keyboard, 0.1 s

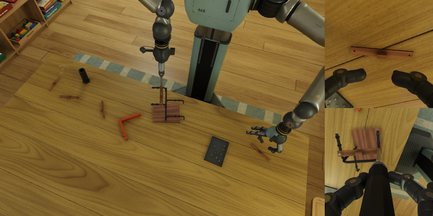R -3 819 739, -1 100 0, 1 0 100, 21, tips 0 -21 144, 23 77 145, 0 18 145, -23 78 145. L 527 1077 454, -15 98 -9, 63 3 -78, 31, tips 0 25 129, 23 -103 129, 0 -24 131, -23 -102 129. Base. Camera 1143, 0 85 53, 100 0 0

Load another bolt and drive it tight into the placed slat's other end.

R> x15
